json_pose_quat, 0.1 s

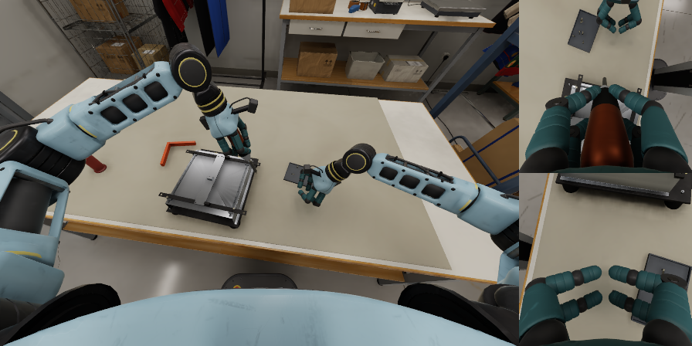R 415 -146 78, 1 51 -86, 100 -3 0, 7, tips 19 -12 109, 19 11 109, -19 12 109, -19 -12 109. L 455 51 257, -2 -33 -94, -100 1 2, 9, tips 21 12 129, 19 -13 130, -19 -4 129, -19 6 130. Base. Head 0 55. Camera 126 -1 613, 57 0 -82, 0 -100 0
{"right": {"position": [0.415, -0.146, 0.078], "rotation": [0.183, -0.694, -0.670, -0.187], "gripper": 0.007, "thumb": [0.019, -0.012, 0.109], "index": [0.019, 0.011, 0.109], "middle": [-0.019, 0.012, 0.109], "ring": [-0.019, -0.012, 0.109]}, "left": {"position": [0.455, 0.051, 0.257], "rotation": [0.126, 0.696, -0.698, 0.111], "gripper": 0.009, "thumb": [0.021, 0.012, 0.129], "index": [0.019, -0.013, 0.130], "middle": [-0.019, -0.004, 0.129], "ring": [-0.019, 0.006, 0.130]}, "base": [0.000, 0.000, 0.000], "head": [-0.001, 0.961]}

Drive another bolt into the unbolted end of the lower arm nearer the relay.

{"right": {"position": [0.452, -0.156, 0.071], "rotation": [0.091, -0.761, -0.633, -0.109], "gripper": 0.008, "index": [0.019, 0.012, 0.110], "ring": [-0.019, -0.012, 0.110]}, "left": {"position": [0.482, 0.098, 0.257], "rotation": [0.096, 0.699, -0.703, 0.086], "gripper": 0.000, "thumb": [0.019, -0.005, 0.120], "index": [0.019, 0.016, 0.112], "middle": [-0.019, 0.024, 0.109], "ring": [-0.019, -0.024, 0.109]}}
